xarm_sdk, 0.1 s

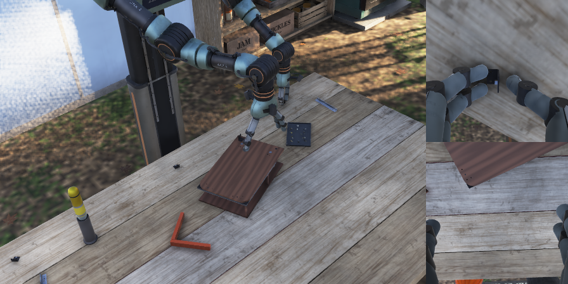R 619 -45 1068, 0 0 -100, 0 100 0, 126, tips 0 -75 146, 12 74 147, -12 74 147. L 229 436 780, 0 0 -100, 55 -84 0, 20, tips 0 19 145, 12 -18 146, -12 -18 147. Base. Camera 1482 -855 2012, -63 45 -63, 63 77 -8
right.set_servo_cartesian([619.1, -45.4, 1068.5, -180.0, -0.2, -180.0])
right.set_gripper_position(850)
right.move_thumb(0.0, -74.9, 145.6)
right.move_index(11.5, 73.6, 146.7)
right.move_middle(-11.5, 73.7, 146.7)
left.set_servo_cartesian([229.2, 436.5, 780.4, -179.8, -0.1, 33.3])
left.set_gripper_position(136)
left.move_thumb(0.0, 19.2, 145.2)
left.move_index(11.5, -18.1, 146.5)
left.move_middle(-11.5, -18.0, 146.5)
base.move(0.0, 0.0, 0.0)

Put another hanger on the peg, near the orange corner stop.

right.set_servo_cartesian([619.2, -45.4, 1068.4, -180.0, -0.2, -180.0])
left.set_servo_cartesian([229.4, 435.3, 781.3, -179.8, -0.1, 35.3])
left.set_gripper_position(94)
left.move_thumb(0.0, 15.2, 145.2)
left.move_index(11.5, -13.1, 146.5)
left.move_middle(-11.5, -13.0, 146.5)
base.move(0.0, -0.1, 0.0)
